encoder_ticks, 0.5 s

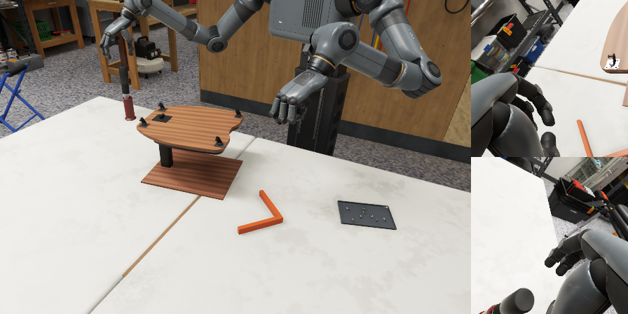R joints 8 36 28 102 31 -87 2, 505 -570 1039, -1 0 -100, 95 -30 0, 70, tips 17 3 123, 28 90 124, 6 90 125, -13 40 67. L joints 14 49 -12 122 43 -79 21, 559 262 1041, 0 0 -100, -96 27 0, 0, tips 17 -35 107, 25 -58 109, 6 -44 75, -13 -40 67. Torso joints 741. Base. Camera 1197 638 1406, -64 -55 -54, -66 75 2
2137,2455,2371,3213,2403,1061,2071,70,17,3,123,28,90,124,6,90,125,-13,40,67,2202,2600,1915,3433,2532,1153,2287,0,17,-35,107,25,-58,109,6,-44,75,-13,-40,67,741,0,0,2048

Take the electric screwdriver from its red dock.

2092,2396,2353,3189,2375,1173,2051,70,17,3,123,28,90,124,6,90,125,-13,40,66,2202,2600,1915,3433,2532,1153,2287,0,17,-35,107,25,-57,109,6,-44,74,-13,-41,67,741,0,0,2048
